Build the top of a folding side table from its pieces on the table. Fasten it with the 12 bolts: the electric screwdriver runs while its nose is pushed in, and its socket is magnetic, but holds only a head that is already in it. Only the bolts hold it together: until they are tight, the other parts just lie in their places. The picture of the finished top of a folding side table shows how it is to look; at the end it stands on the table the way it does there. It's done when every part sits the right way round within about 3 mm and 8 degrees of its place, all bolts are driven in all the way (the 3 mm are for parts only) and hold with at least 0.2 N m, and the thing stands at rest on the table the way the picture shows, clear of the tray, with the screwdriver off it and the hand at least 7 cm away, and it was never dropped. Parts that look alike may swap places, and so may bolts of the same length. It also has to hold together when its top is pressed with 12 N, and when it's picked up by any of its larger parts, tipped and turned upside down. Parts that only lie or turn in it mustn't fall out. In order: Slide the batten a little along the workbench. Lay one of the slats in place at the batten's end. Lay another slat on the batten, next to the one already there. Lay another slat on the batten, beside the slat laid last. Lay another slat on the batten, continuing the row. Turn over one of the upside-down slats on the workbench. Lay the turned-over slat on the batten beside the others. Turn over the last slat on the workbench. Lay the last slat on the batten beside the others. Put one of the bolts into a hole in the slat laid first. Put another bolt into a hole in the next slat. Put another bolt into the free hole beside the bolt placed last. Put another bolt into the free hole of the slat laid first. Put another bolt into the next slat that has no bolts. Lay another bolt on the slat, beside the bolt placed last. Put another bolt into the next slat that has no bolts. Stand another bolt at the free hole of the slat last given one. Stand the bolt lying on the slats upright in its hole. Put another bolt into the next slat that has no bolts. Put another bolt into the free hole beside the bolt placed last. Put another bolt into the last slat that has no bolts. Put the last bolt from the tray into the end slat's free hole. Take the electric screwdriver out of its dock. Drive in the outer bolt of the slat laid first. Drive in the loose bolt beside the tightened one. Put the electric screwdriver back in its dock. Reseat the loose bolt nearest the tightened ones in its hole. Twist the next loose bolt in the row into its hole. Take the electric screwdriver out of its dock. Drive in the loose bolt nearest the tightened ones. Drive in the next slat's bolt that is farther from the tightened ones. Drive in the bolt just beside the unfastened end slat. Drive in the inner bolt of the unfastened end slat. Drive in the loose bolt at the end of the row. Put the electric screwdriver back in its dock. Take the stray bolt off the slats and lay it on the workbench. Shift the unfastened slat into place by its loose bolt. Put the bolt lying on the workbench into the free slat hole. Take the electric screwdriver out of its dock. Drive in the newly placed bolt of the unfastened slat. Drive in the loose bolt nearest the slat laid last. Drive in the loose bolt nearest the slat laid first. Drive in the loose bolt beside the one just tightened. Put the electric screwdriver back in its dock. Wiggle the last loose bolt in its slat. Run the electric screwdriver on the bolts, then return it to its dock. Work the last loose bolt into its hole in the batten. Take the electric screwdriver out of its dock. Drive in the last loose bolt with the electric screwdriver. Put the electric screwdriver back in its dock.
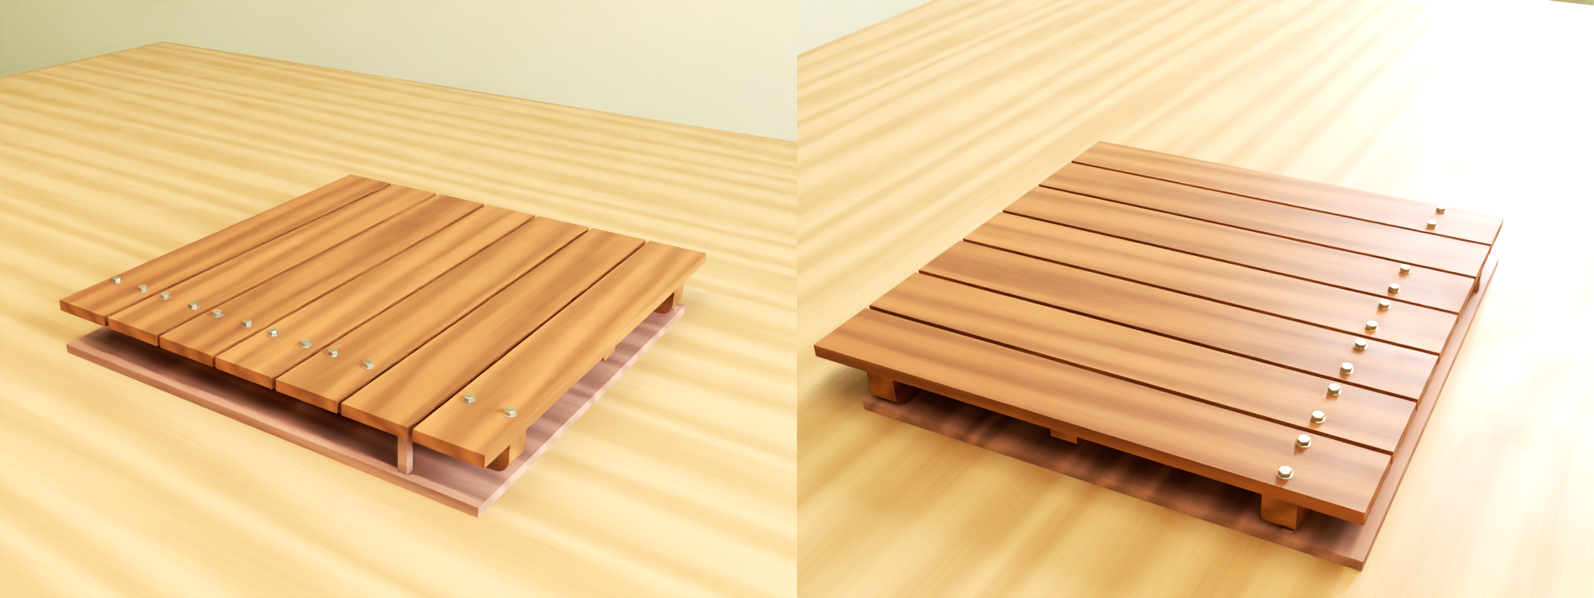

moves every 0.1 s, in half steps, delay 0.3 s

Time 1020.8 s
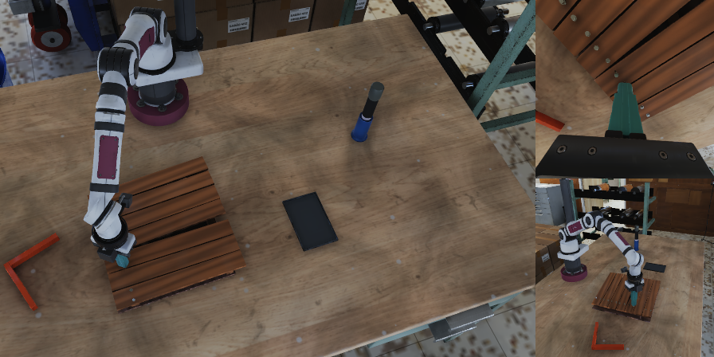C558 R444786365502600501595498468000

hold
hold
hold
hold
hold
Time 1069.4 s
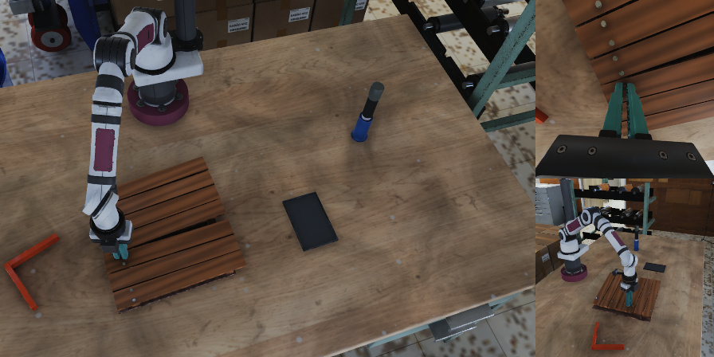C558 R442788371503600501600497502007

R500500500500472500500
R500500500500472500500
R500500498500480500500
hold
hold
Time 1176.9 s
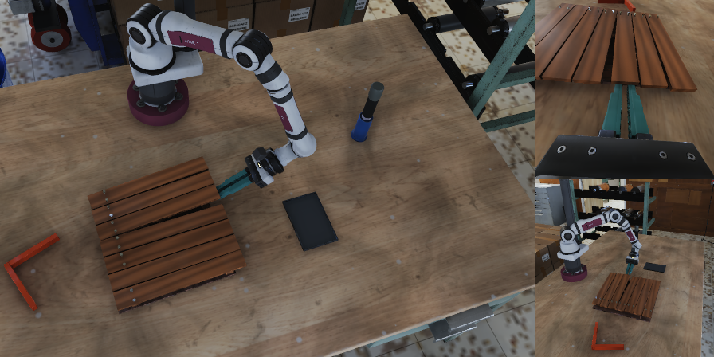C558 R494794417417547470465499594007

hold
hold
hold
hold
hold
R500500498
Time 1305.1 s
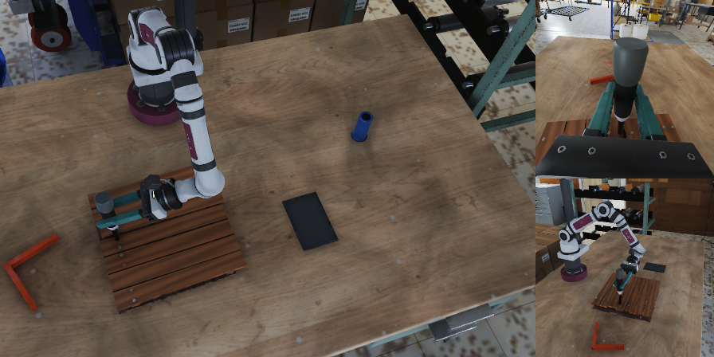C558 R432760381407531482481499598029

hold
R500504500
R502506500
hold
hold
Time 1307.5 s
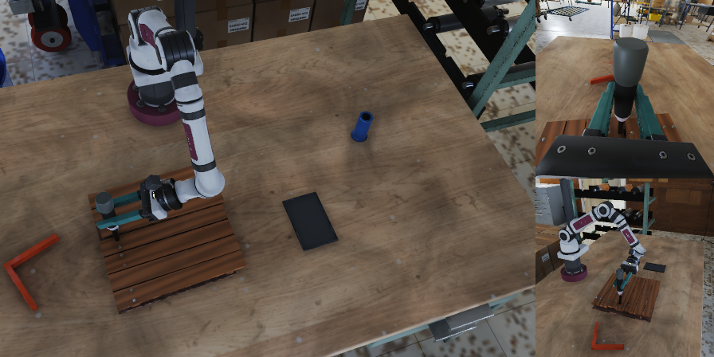C558 R432760381407531482481499598029

hold
hold
hold
hold
hold
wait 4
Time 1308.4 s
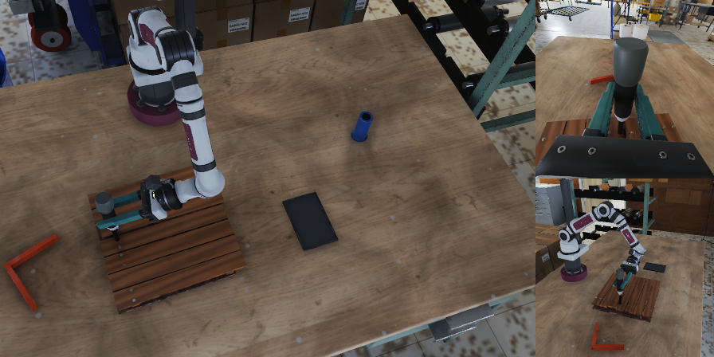C558 R432760381407531482481499598029

hold
hold
hold
hold
hold
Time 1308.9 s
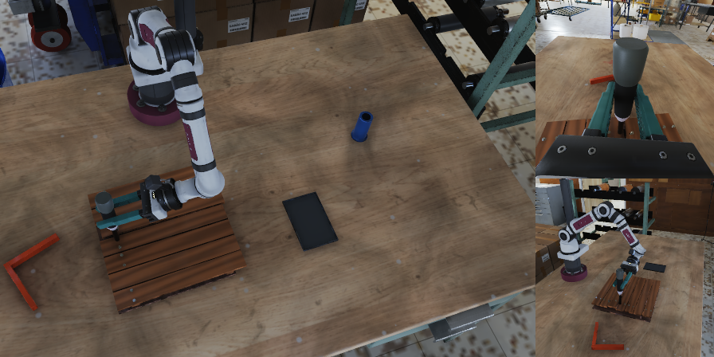C558 R432760381407531482481499598029

hold
hold
hold
hold
hold
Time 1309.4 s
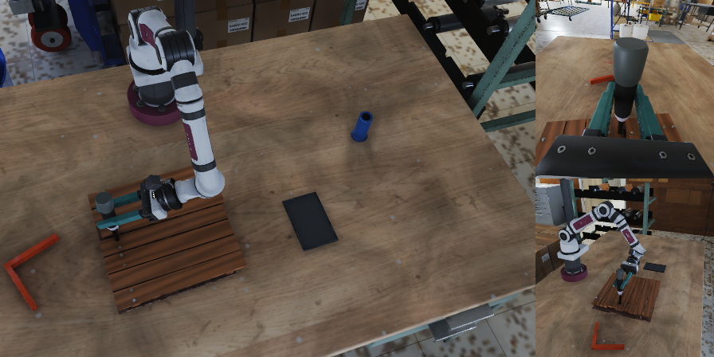C558 R432760381407531482481499598029

hold
hold
hold
hold
hold
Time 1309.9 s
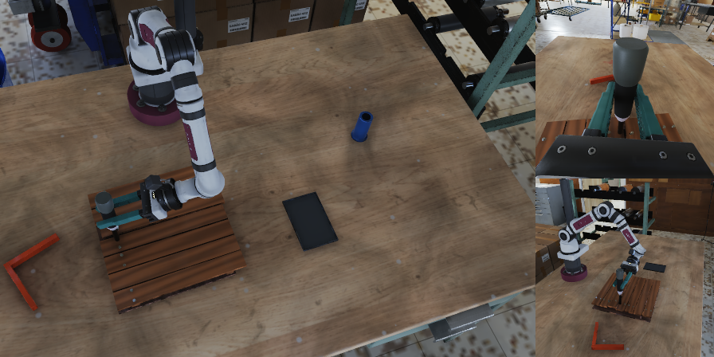C558 R432760381407531482481499598029

hold
hold
hold
hold
hold
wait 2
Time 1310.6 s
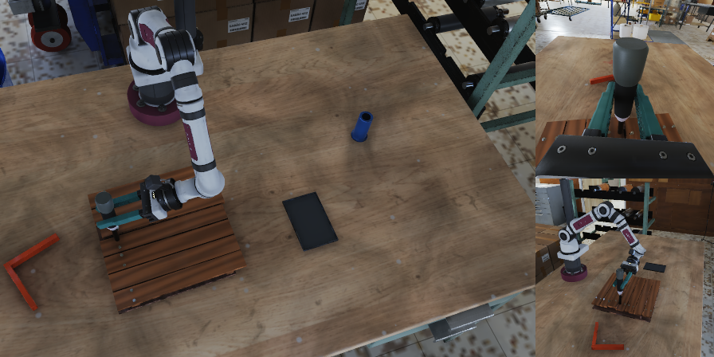C558 R432760381407531482481499598029

hold
hold
hold
hold
hold
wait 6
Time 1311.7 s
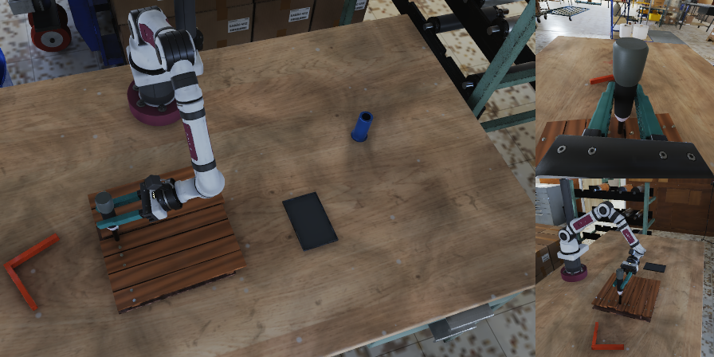C558 R432760381407531482481499598029

hold
hold
hold
hold
hold
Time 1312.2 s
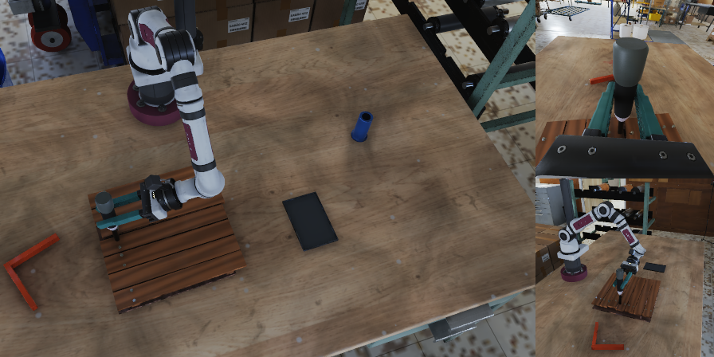C558 R432760381407531482481499598029

R500500500
R500496500
R502494500
R502496500
R502496498500498498500
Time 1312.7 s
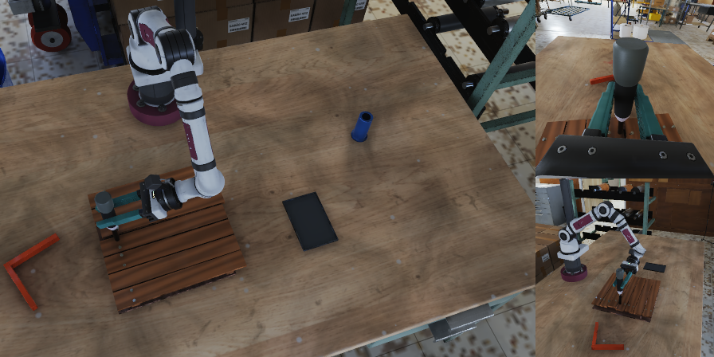C558 R432759381407531482481499598029

R502496498500492498500
R502494498500490498500
hold
R502496500
R500496500
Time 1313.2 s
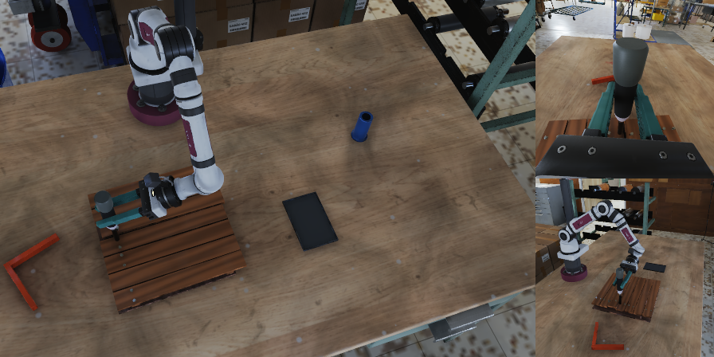C558 R432759380408531478476499597029

R500494500
hold
hold
hold
R500500500
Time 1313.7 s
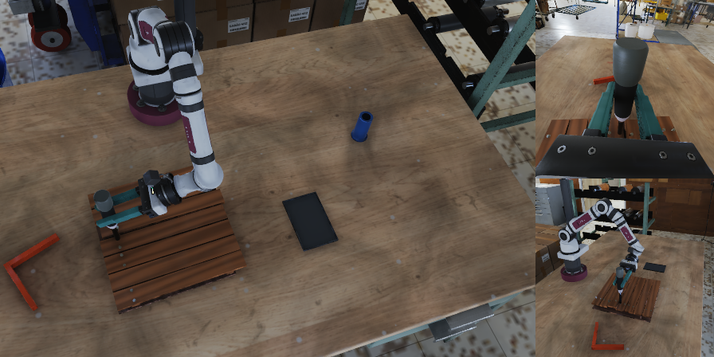C558 R432758380408532478476499597029

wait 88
R500496500
R500490500
R500480500
R500470500
R497476507
R495488515498502502500
R489498528
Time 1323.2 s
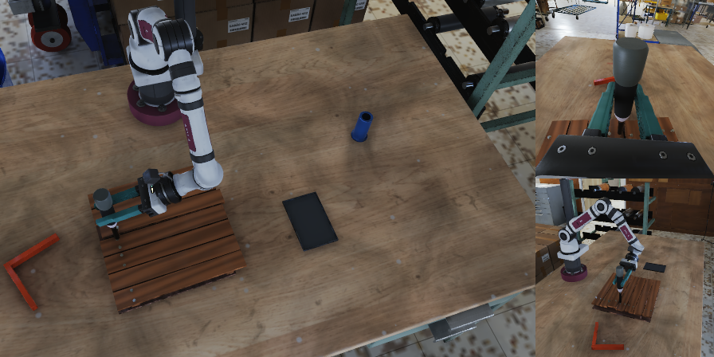C558 R432755380408532478476499597029

R485500541500502500500
R483498550500504500500
R481498552500506500500
R479498555502506500500
R481498552502506500500
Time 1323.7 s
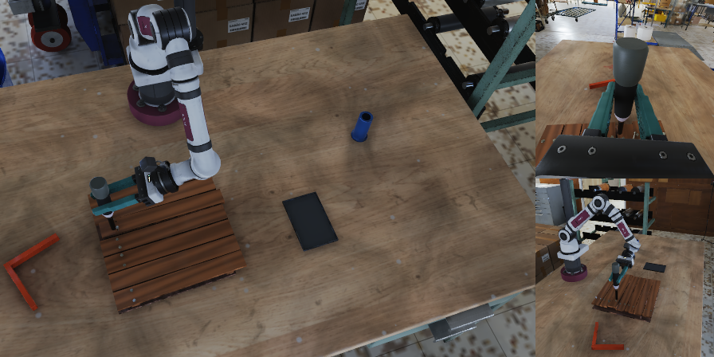C558 R429753387408531478477500597029

R485500541
R489500528
R495498515
R499498506500502500500
R500500502
